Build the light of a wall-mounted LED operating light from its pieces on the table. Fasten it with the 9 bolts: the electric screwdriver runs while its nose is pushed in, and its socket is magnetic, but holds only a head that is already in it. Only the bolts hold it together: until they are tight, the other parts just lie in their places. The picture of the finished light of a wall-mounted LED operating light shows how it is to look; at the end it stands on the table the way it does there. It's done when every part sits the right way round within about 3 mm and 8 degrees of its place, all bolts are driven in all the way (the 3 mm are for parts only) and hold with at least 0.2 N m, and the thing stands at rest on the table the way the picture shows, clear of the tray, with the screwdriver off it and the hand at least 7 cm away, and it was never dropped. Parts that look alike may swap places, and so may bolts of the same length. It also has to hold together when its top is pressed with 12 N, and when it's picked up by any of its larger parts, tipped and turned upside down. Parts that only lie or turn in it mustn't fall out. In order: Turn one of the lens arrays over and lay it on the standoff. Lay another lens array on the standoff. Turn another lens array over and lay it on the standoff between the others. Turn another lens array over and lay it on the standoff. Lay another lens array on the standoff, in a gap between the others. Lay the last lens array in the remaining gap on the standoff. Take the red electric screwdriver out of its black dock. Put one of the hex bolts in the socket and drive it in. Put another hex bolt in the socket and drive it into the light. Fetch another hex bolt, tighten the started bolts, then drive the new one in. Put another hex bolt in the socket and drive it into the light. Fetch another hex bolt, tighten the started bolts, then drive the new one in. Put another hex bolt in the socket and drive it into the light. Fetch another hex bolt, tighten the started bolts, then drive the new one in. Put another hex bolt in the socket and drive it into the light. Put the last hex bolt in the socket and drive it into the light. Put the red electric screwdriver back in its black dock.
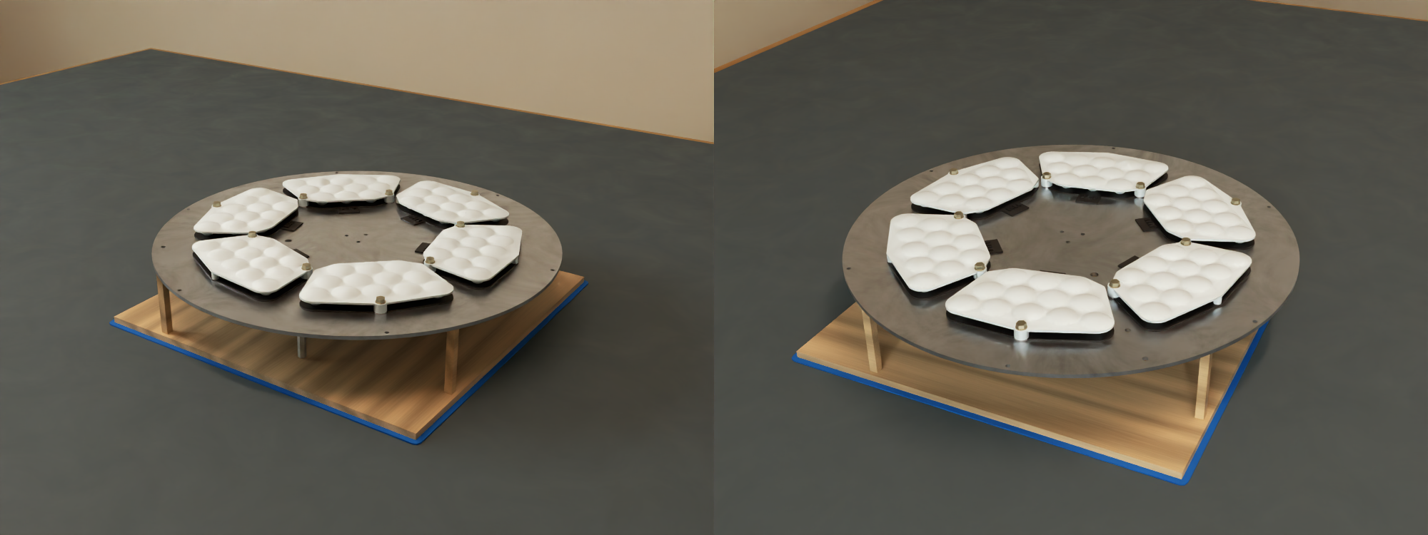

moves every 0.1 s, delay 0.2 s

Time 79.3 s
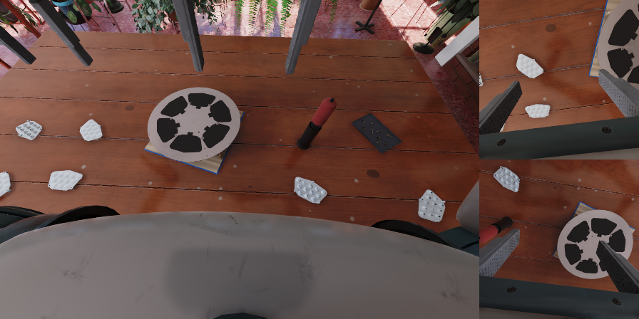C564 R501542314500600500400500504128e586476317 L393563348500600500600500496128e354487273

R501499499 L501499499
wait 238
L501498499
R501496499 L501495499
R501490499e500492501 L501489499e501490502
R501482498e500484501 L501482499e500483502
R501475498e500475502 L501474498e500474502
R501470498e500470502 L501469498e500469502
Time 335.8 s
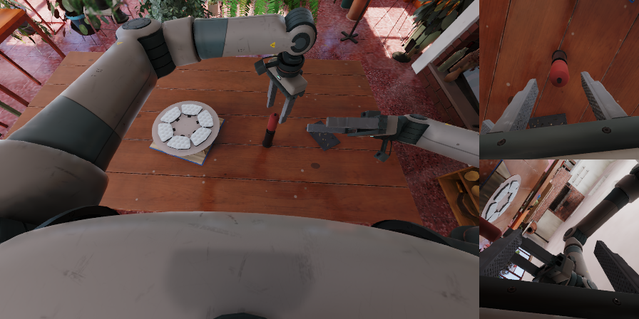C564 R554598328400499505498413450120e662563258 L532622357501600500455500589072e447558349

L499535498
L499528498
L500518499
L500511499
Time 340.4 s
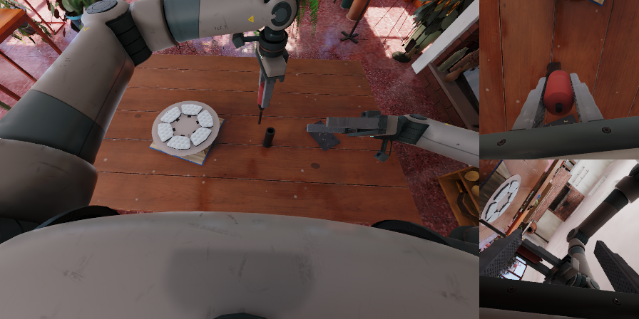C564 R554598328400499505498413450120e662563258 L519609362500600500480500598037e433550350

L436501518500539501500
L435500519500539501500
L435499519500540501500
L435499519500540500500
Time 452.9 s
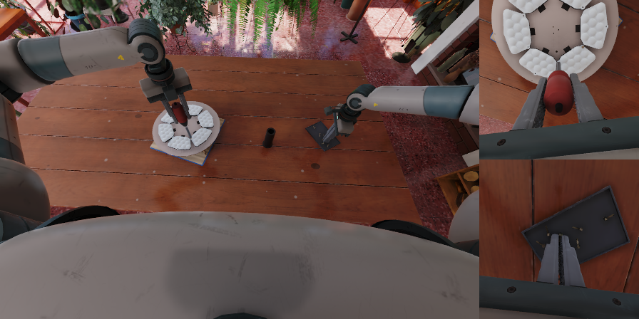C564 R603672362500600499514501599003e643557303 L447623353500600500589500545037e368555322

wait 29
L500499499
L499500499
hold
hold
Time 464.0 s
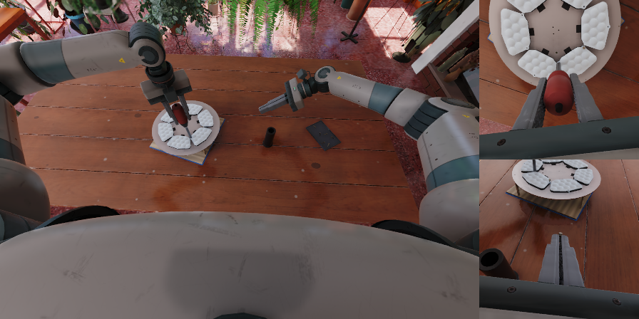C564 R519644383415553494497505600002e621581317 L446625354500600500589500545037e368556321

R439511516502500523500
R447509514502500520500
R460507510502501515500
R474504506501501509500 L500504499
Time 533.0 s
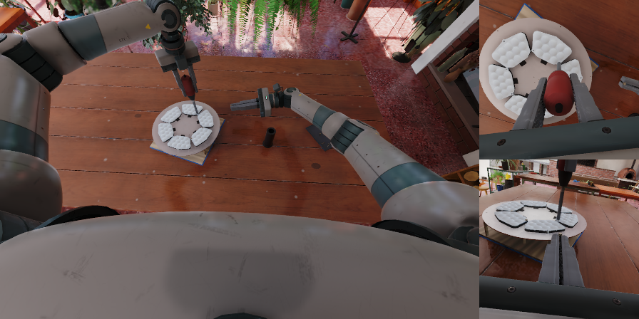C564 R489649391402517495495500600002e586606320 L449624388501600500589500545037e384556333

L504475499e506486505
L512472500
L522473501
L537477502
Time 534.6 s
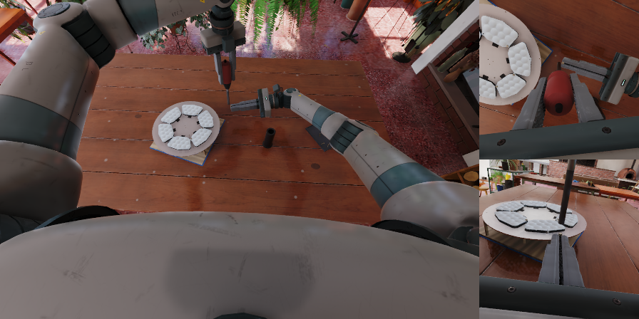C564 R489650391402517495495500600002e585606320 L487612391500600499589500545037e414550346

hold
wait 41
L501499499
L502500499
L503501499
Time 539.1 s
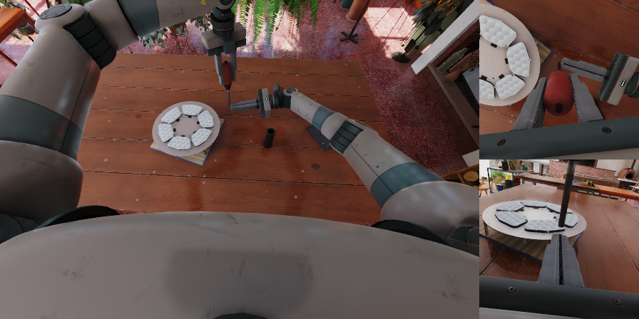C564 R489650391402517495495500600002e585606320 L487613391500600499589500545037e415550346

L505502500
L505503500
L504502499
R500498498 L502502498
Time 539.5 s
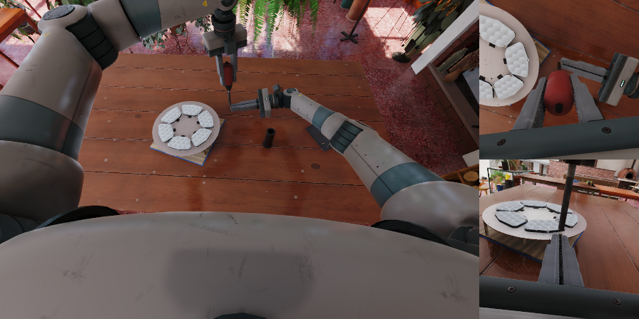C564 R489650391402517495495500600002e585606320 L488614391500600499589500545037e416551346

L500500498
L499500498
hold
hold
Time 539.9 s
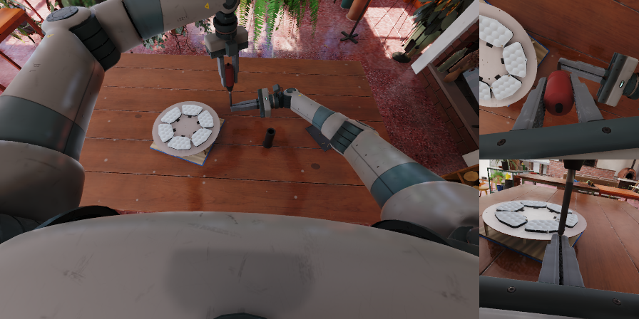C564 R489650391402517495495500600002e585606320 L489615391500600499589500545037e416552347

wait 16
L499499499
L499500499
hold
L499499499
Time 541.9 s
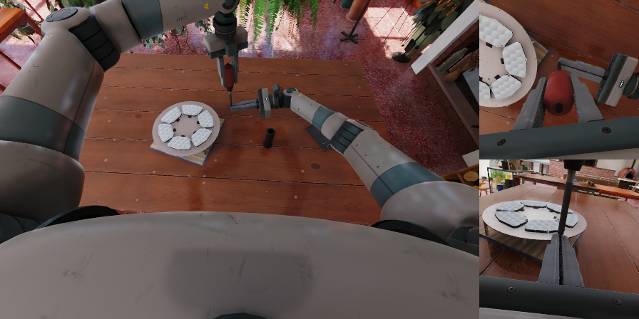C564 R489650391402517495495500600002e585606320 L489615391501600499589500545037e416552347

L499501499
L500502499
L500504499
L500505499
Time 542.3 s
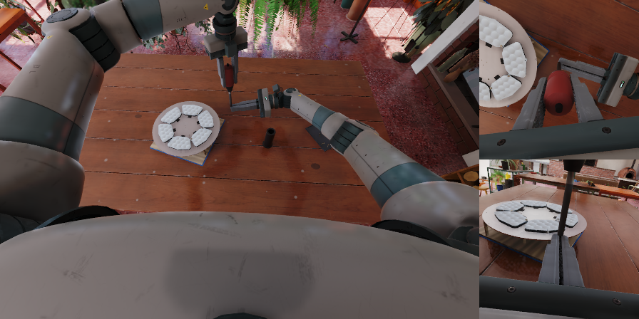C564 R489650391402517495495500600002e585606320 L489616391501600499589499545037e416552346

L500504499
hold
hold
hold
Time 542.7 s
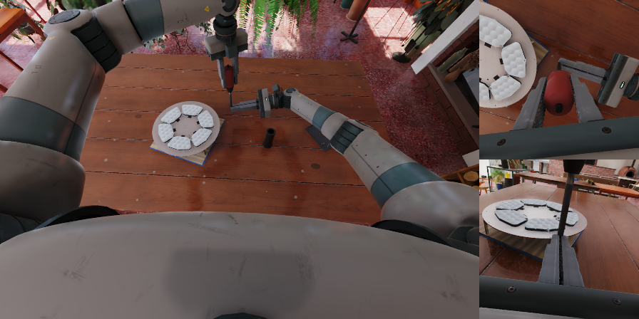C564 R489651391402518495495500600002e585606320 L489617391501600499589500545037e416553347

L500498499
L500497499
L500496499
R500497498 L501498498
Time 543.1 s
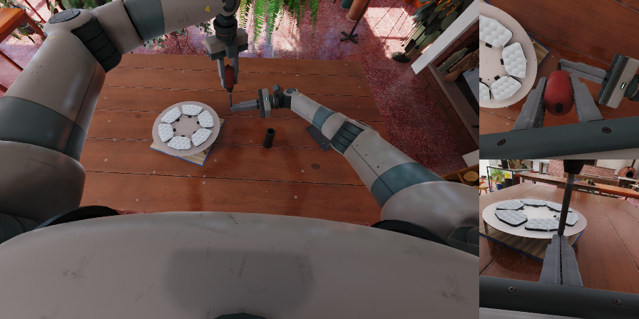C564 R489650391402518495495500600000e585606320 L489616391500600499589500545037e416552347

hold
hold
R500498498500500500500 L500498499500500500500
hold
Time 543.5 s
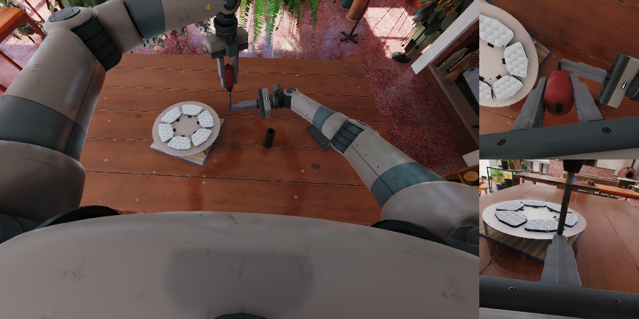C564 R489650391402518495495500600000e585606320 L489616391499600499589501545037e417552347

hold
hold
hold
hold
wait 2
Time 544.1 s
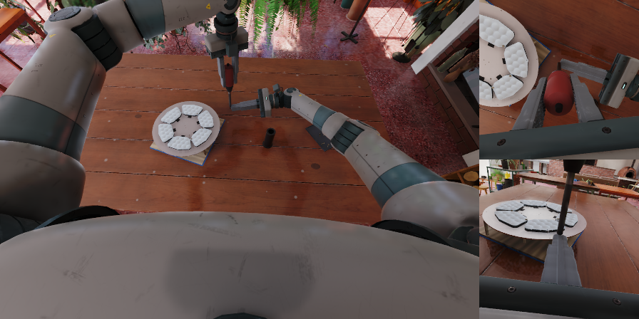C564 R489650391402518495495500600000e586606320 L489616391499600498589502545037e417552347

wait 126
R500499499500500500514
R501499499500500500509
R504499499
R509498499
R514498499
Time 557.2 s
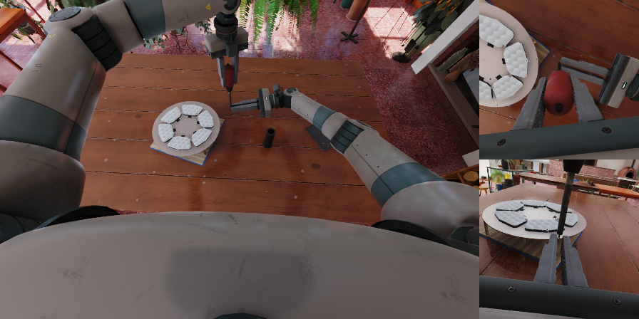C564 R490650391402518495495500600008e585606320 L489616391499600498589501545037e417552347

R514497499
R512498499
hold
R504499499
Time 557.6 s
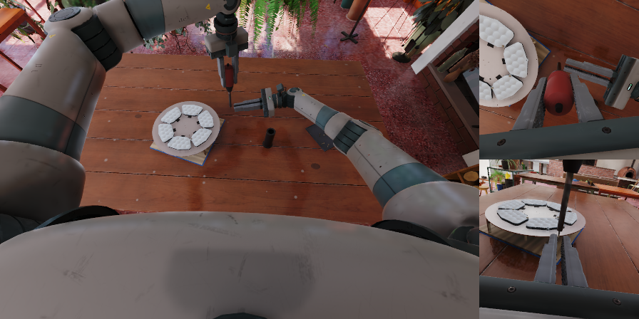C564 R493650391402518495495500600008e587606320 L489616391499600498589501545037e417552347

hold
hold
hold
hold
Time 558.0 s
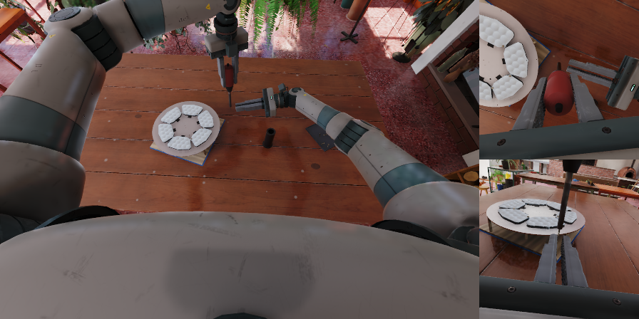C564 R495650391402518495495500600008e588606320 L489616391499600498589501545037e417552347

hold
hold
hold
hold
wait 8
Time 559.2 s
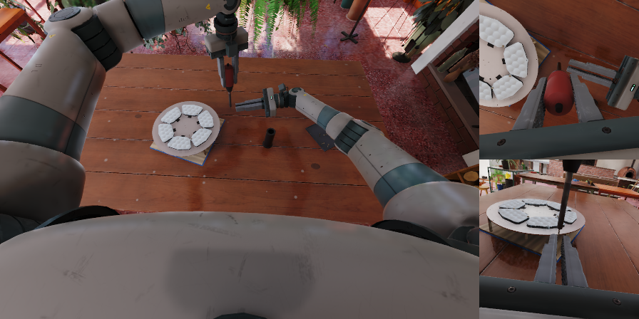C564 R495650391402518495495500600008e588606320 L489616391499600498589501545037e417552347

hold
hold
hold
hold
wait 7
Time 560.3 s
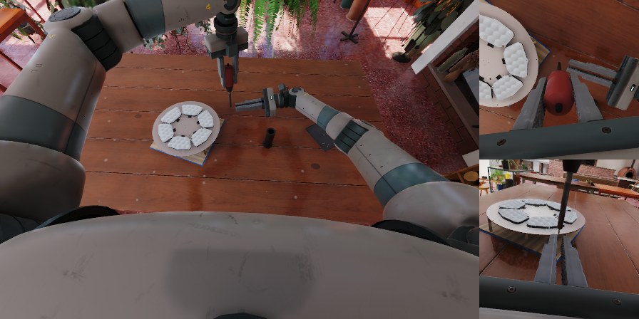C564 R495650391402518495495500600008e588606320 L489616391499600498589501545037e417552347

hold
hold
hold
hold
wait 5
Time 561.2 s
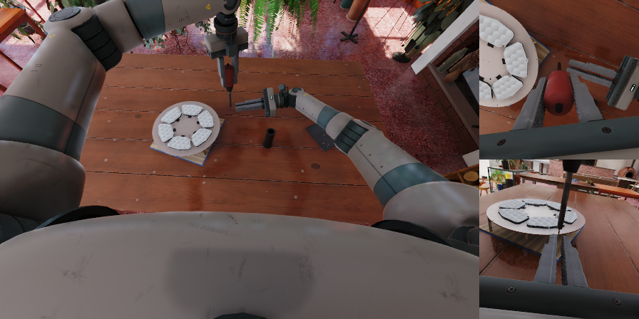C564 R495650391402518495495500600008e588606320 L489616391499600498589501545037e417552347

hold
hold
hold
hold
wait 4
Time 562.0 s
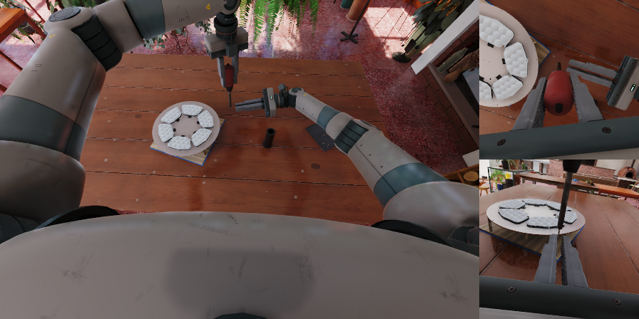C564 R495650391402518495495500600008e588606320 L489616391499600498589501545037e417552347

hold
hold
hold
hold
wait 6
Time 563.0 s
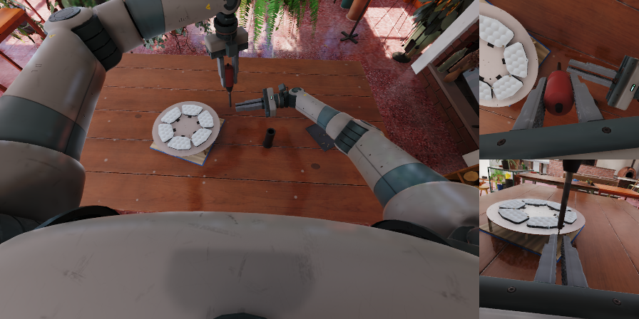C564 R495650391402518495495500600008e588606320 L489616391499600498589501545037e417552347

hold
hold
hold
hold
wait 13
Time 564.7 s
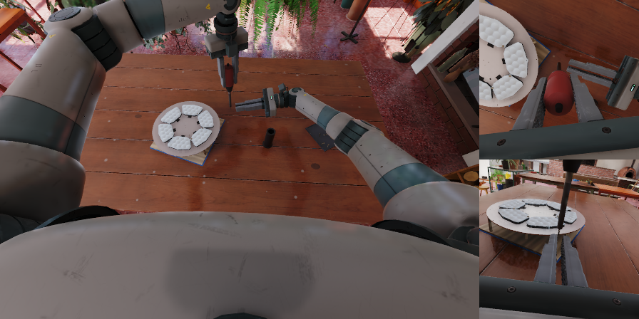C564 R495650391402518495495500600008e588606320 L489616391499600498589501545037e417552347

hold
hold
hold
hold
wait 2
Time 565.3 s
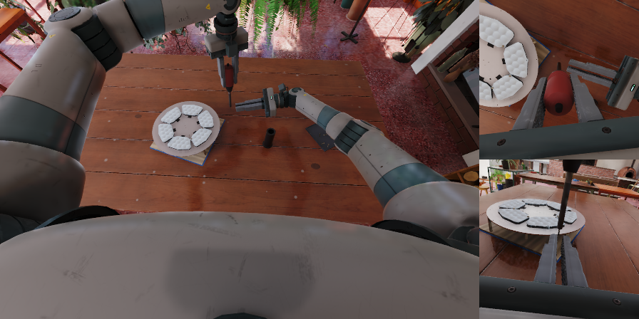C564 R495650391402518495495500600008e588606320 L489616391499600498589501545037e417552347

hold
hold
hold
hold
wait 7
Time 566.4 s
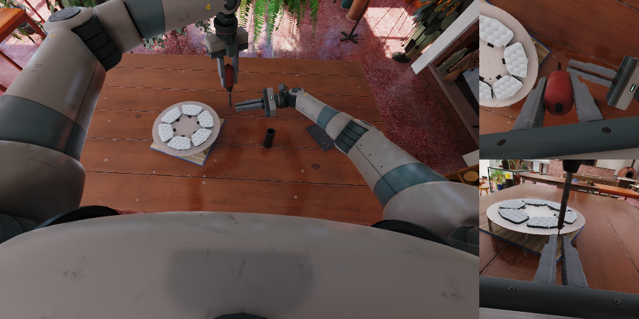C564 R495650391402518495495500600008e588606320 L489616391499600498589501545037e417552347

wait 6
R502499498499500499500 L499497498
R506500496497501497500 L499494498
R516501494492502493500 L497491498
R528503489486504487500 L493487499
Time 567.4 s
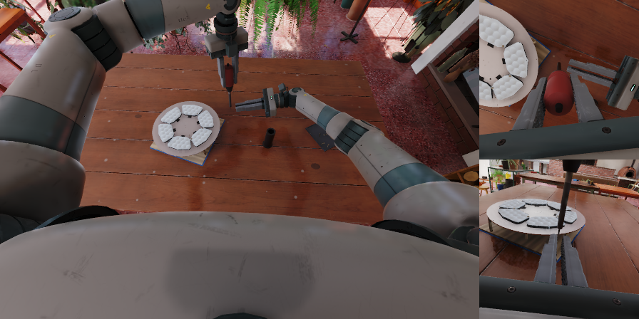C564 R495650391402518495495501600008e588606320 L489616391499600498589501545037e417552347

R542505485479507482500 L485486499
R554508481474510477500 L473488499
R561509480471513474500 L460492499
R565509480470515473500 L447498500
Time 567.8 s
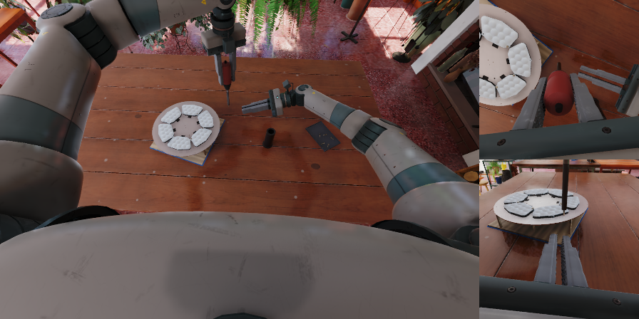C564 R504651388405532496502518598008e599602318 L486613391499600499589501545037e415550346

R566509481471518472500e546444499 L439502501
R567509481472520472500 L435505500500500499500
R567509482474522472500 L434504500
R568509482475524472500 L434504498
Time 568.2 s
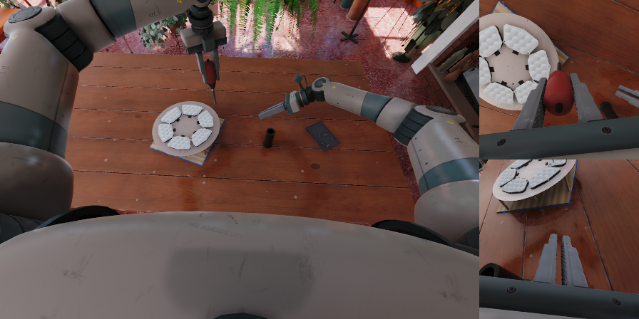C564 R525655382418558497528544585008e618586316 L469613391499600499589501545037e403550343

R568509482477526472500 L436504498501500500500
R569508482480528472500e517448500 L439506498
R570507482482530472500 L448508499
R569506482484531472500 L459511500
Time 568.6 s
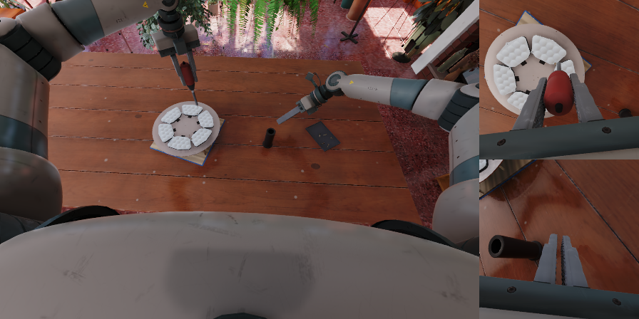C564 R548658377440580497563550559008e629568315 L448615391500600499589500545037e387551335

R569506482486532473500 L473512500
R569506482489533473500e505470498 L485511500
R568507482492533473500e508485493 L494508500
R564508483494532474500e508495492
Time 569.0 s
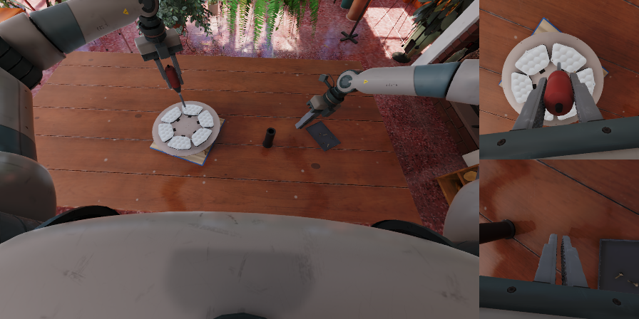C564 R570661372466594499591534524008e635552314 L436618392500600500589500545037e378552329

R555511485497528478500e506506493
R542513489498521483500
R527513493499514488500e499511500
R514513496
